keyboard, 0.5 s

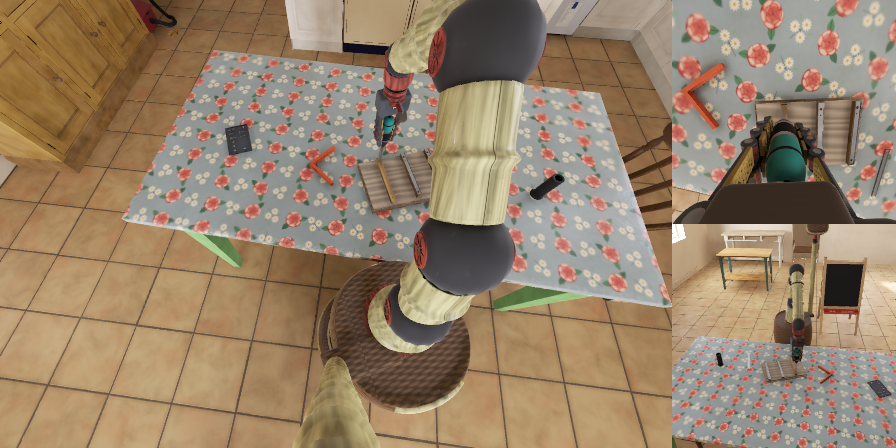R 169 699 637, 2 100 2, 97 -3 23, 34. Base. Camera 1632, 0 92 40, 100 0 0

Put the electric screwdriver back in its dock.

> x34
